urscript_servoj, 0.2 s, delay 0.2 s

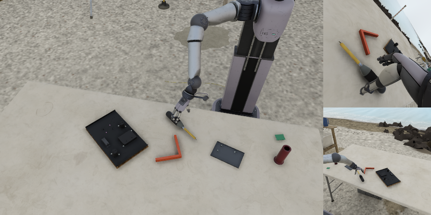R joints 99 51 33 77 57 30 -86, 555 -386 78, -1 4 -100, 82 -58 -3, 81, tips 13 -11 103, 17 89 104, 4 89 105, -11 90 102. Torso joints 839. Base. Camera 1401 -297 1125, -64 -15 -76, -22 98 -1
servoj([1.7332, 0.8963, 0.5823, 1.3434, 0.9942, 0.5305, -1.5032])
rq_move(0)
set_thumb([0.013, -0.011, 0.103])
set_index([0.017, 0.089, 0.104])
set_middle([0.004, 0.089, 0.105])
set_ring([-0.011, 0.090, 0.102])
set_torso([0.839])
set_base([0.000, 0.000, 0.0000])

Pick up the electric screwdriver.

servoj([1.7889, 1.0458, 0.7202, 1.3933, 1.0162, 0.6657, -1.6977])
set_thumb([0.013, -0.010, 0.103])
set_middle([0.003, 0.089, 0.105])
set_ring([-0.010, 0.090, 0.102])
set_torso([0.816])
